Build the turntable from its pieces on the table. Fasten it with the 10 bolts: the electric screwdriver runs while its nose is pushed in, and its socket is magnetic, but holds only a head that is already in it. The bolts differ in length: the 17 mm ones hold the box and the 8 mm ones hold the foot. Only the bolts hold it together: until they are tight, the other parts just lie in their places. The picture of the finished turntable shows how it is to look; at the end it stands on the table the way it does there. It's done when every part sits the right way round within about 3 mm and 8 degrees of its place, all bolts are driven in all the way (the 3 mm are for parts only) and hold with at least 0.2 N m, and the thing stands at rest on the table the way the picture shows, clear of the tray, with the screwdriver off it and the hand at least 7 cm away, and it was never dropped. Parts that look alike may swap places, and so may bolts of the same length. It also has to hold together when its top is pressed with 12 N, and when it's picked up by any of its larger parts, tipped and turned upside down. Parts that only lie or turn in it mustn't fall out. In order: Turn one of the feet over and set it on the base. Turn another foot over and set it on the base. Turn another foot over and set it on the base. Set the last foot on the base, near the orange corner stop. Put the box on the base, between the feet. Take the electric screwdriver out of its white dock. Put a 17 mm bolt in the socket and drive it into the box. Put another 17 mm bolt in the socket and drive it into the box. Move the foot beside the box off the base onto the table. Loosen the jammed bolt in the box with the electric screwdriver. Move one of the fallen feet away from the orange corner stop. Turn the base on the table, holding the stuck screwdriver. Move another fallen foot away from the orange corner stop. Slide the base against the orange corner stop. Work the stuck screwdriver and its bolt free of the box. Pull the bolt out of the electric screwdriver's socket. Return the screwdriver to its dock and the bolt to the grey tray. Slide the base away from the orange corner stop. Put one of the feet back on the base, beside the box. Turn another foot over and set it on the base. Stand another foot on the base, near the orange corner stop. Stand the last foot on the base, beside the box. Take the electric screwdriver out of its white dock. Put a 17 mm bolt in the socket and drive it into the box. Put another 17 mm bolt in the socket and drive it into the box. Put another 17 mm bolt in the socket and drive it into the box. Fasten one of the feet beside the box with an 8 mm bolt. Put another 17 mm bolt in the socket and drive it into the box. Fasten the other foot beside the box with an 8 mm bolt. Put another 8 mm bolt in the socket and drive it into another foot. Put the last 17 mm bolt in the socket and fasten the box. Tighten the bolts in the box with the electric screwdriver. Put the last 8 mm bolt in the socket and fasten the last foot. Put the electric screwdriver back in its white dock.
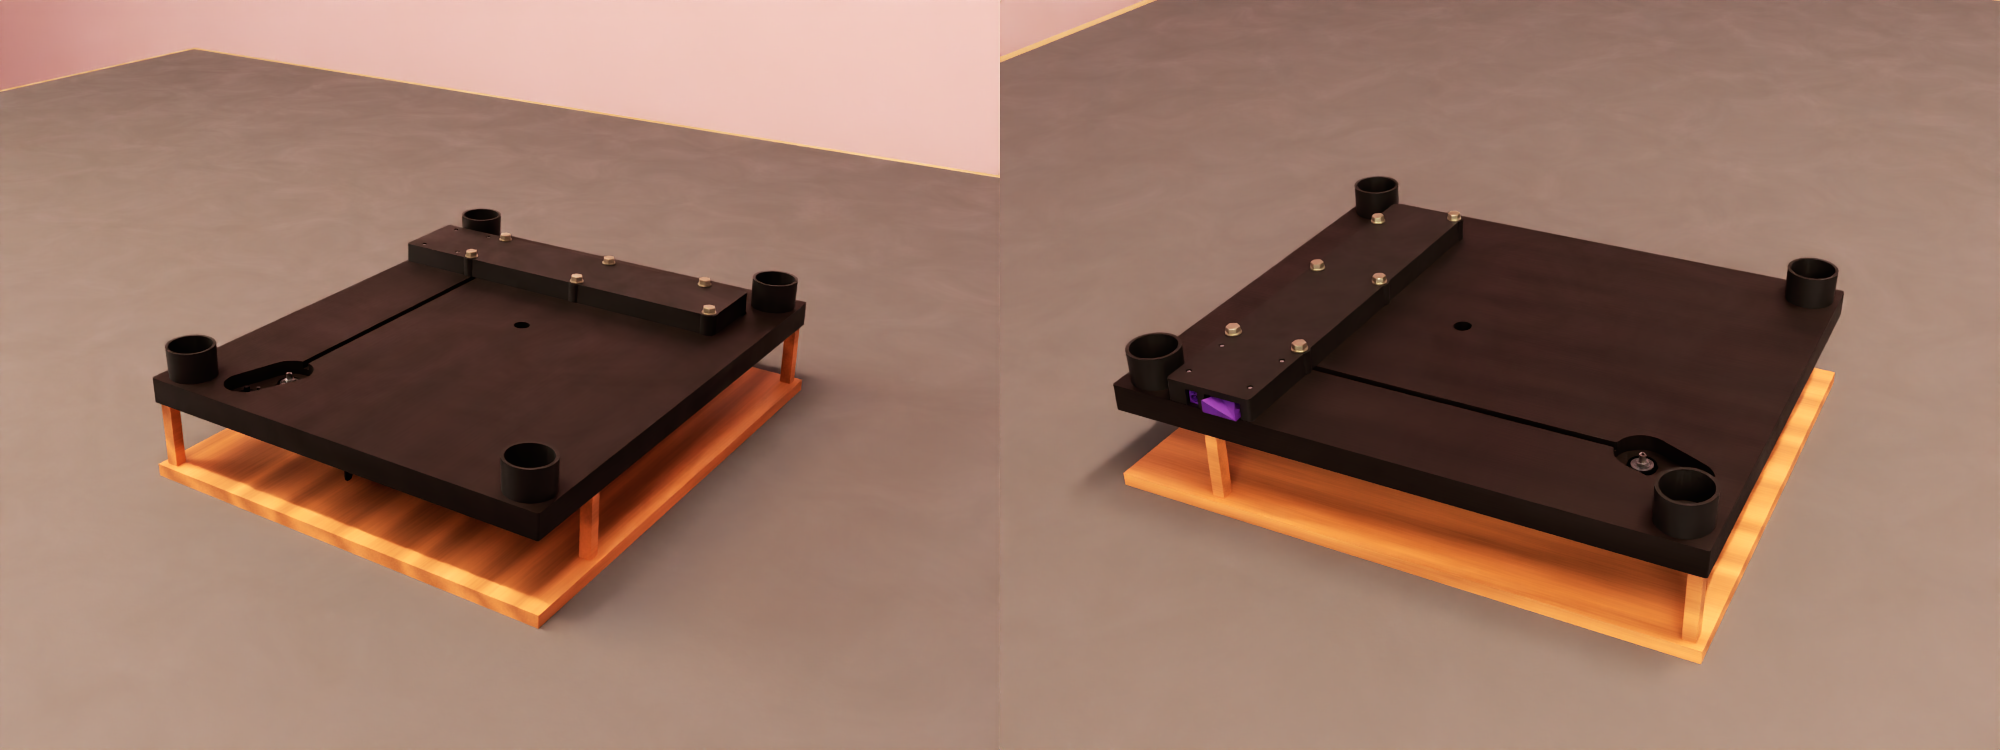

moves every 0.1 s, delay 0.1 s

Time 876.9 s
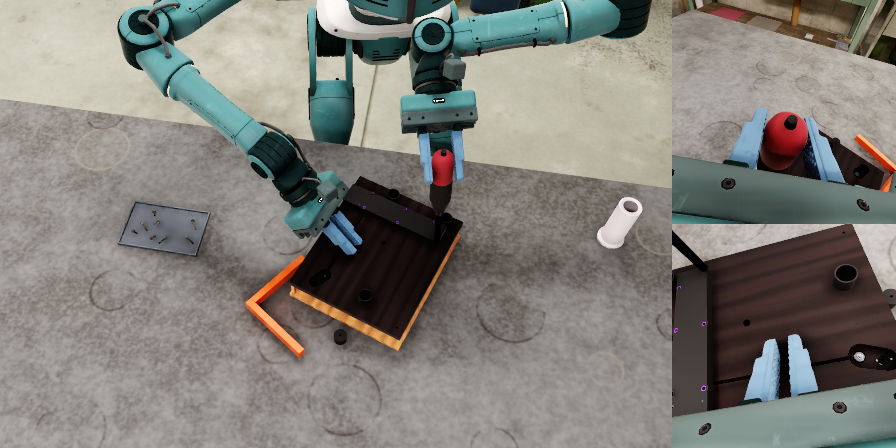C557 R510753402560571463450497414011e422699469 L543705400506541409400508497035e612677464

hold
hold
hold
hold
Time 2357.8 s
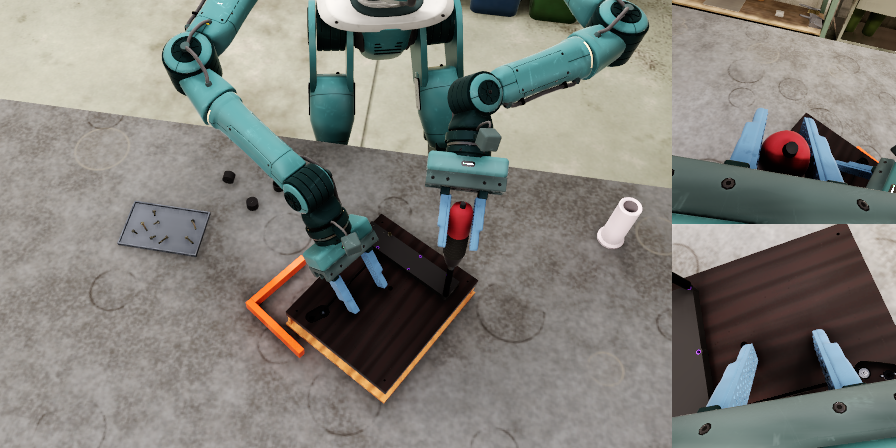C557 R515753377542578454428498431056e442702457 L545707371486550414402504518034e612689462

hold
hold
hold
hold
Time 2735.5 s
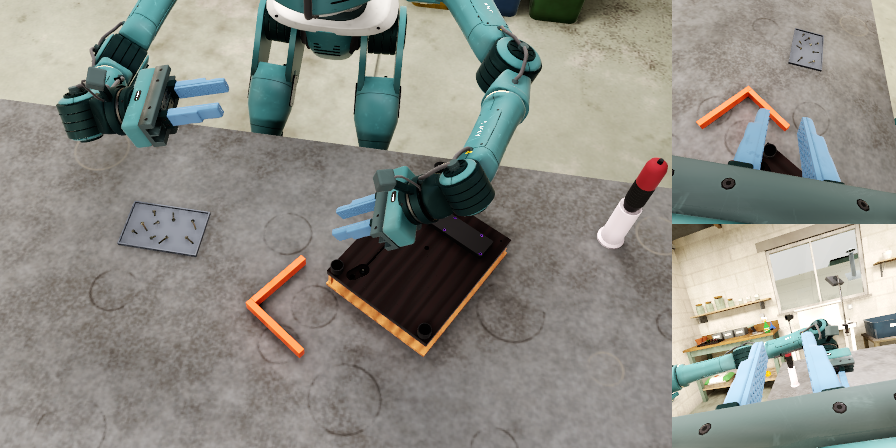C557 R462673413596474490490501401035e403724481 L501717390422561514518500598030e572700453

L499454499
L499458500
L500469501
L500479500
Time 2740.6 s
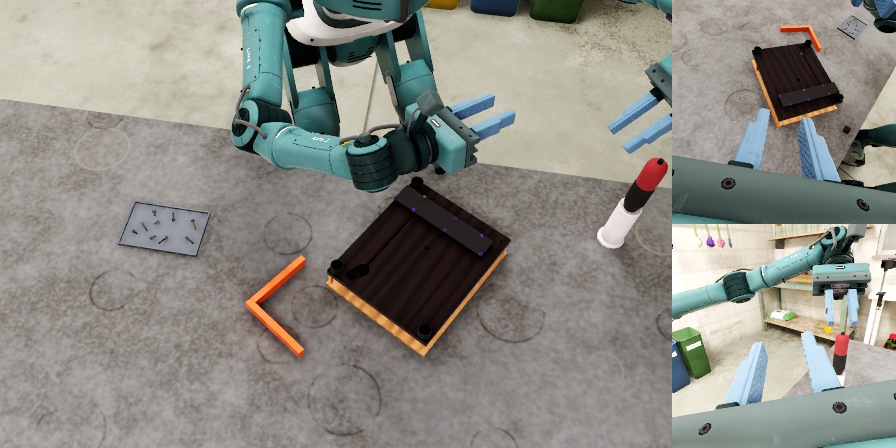C557 R560686419588508548548480415035e470720438 L604694410426561473466500594030e628686496

R496537519473495517500
R496536517473496518500
R496534516473496517500
R495534517473495517500
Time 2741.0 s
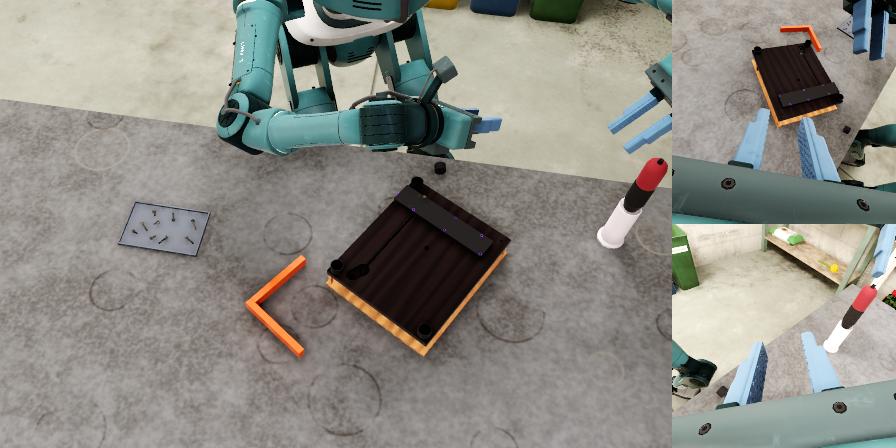C557 R558704428575553539563460433035e464714437 L604694410426561473466500594030e628686496

R495534518473495517500
R495534517474496517500
R496533516474496518500
R497531515473495517500
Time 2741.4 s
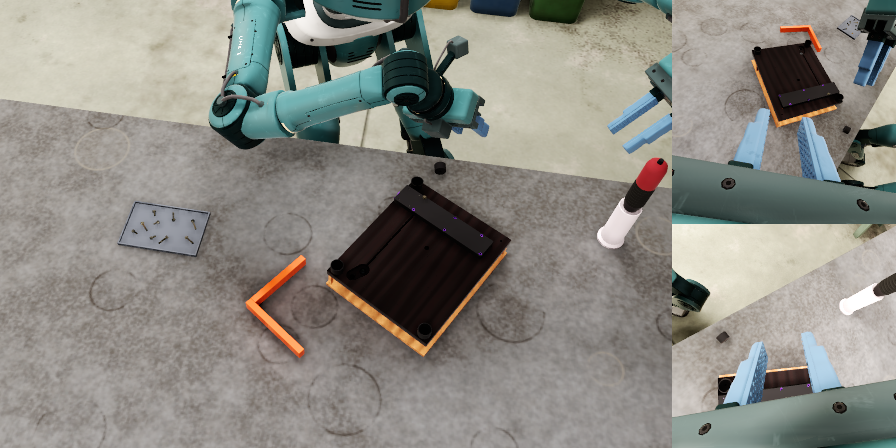C557 R556717435558579519576456453035e463710437 L604694410426561473466500594030e628686496

R496529515473495517500
R495529515473496517500
R495528515474496517500
R495528515474495517500
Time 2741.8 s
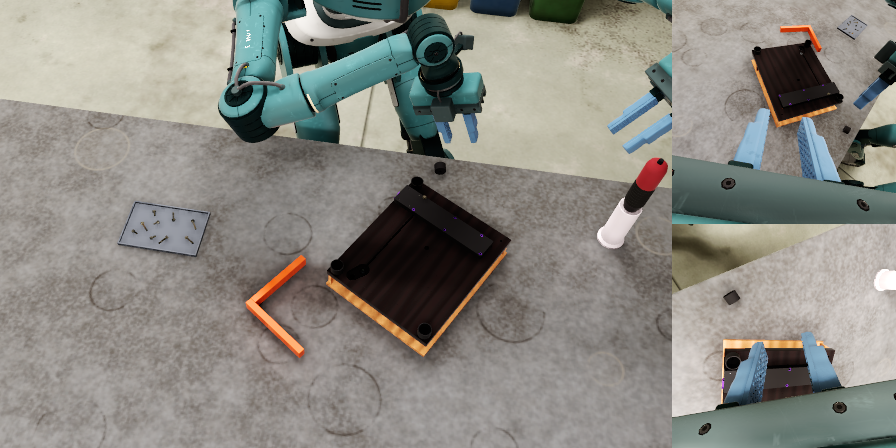C557 R554730441534593486590463476035e469705436 L604694410426561473466500594030e628686496

R495527516473495517500e533475502
R495526516474496517500e540461506
R495526515474496517500e549458513
R495529513478496515500e551468518
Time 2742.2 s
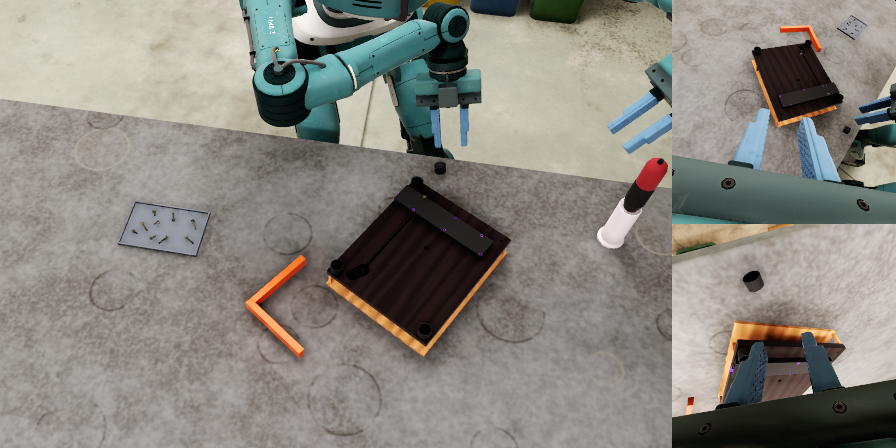C557 R552742448513586450598482494035e483694437 L604694410426561473466500594030e628685496

R497530509483497511500e546479520
R498528505490499506500e532493515
R498525502
R499516500
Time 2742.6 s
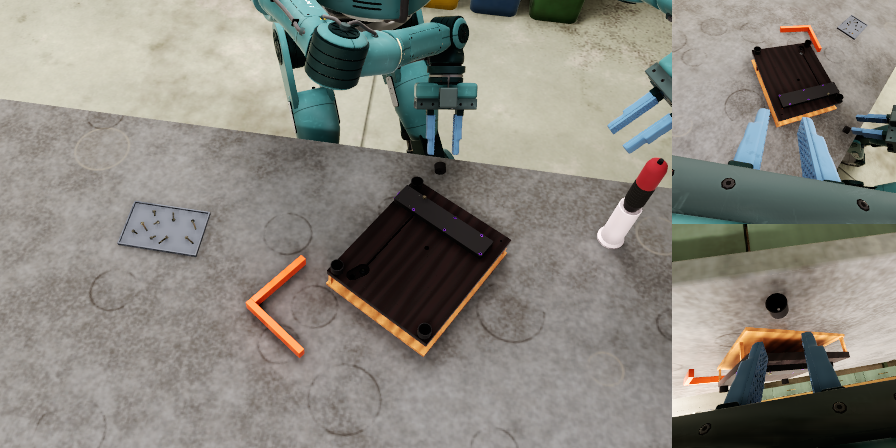C557 R551755452502570429600499501035e504686445 L604694410426561473466500594030e628686496

R500507500
hold
hold
hold
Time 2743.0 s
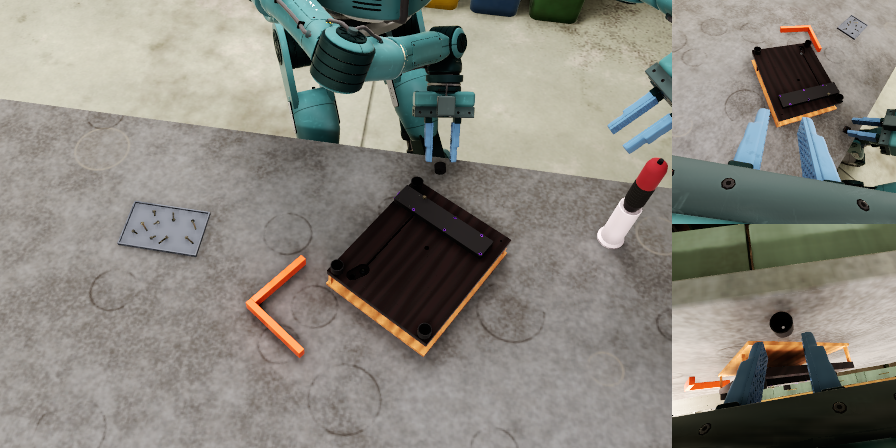C557 R551758452502571429600498501035e504687445 L604694410426561473466500594030e628686496

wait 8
R500503501
R501509502500500501500
R501513502
R501511501
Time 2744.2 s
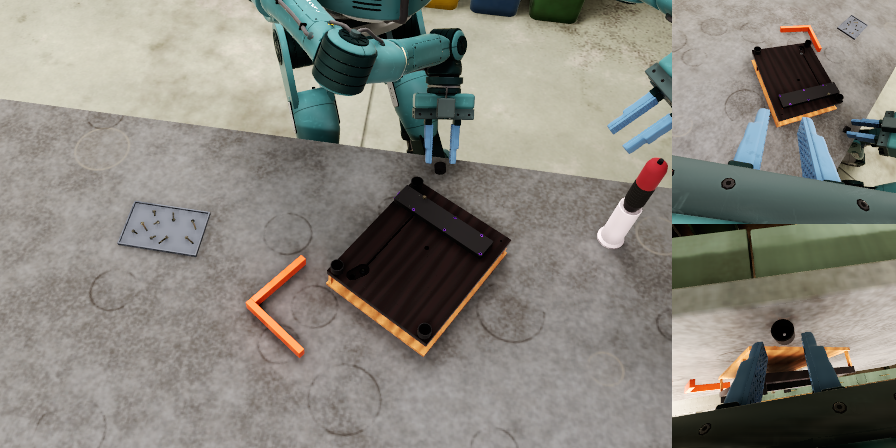C557 R551762453501571429600499501035e505689445 L604694410426561473466500594030e628686496

R500507500
R500504500
hold
hold
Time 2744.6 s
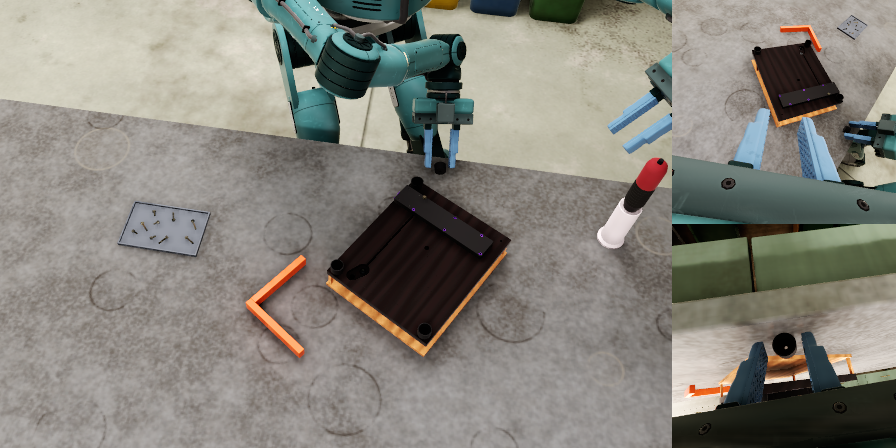C557 R551764453501571429600499501035e506690445 L604694410426561473466500594030e628686496

R500500500500500500474
hold
hold
hold
hold
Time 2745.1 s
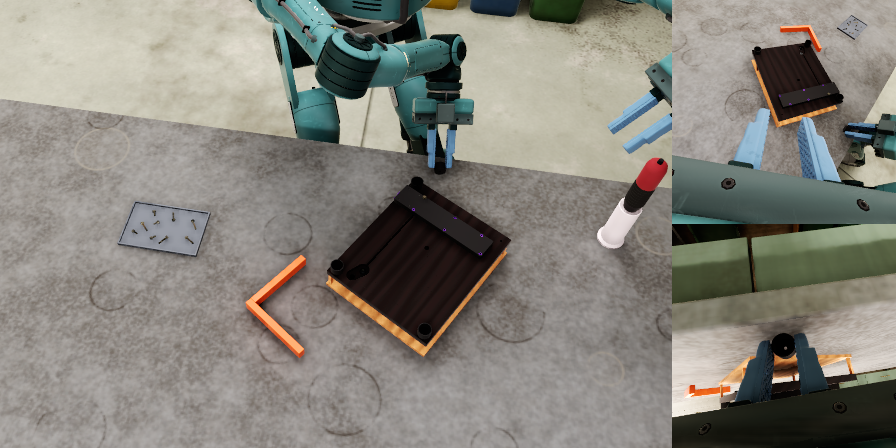C557 R551764453501571429600499501022e506690445 L604694410426561473466500594030e628686496

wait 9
R500499500
R500492501
R501481501
R503476495505503497500
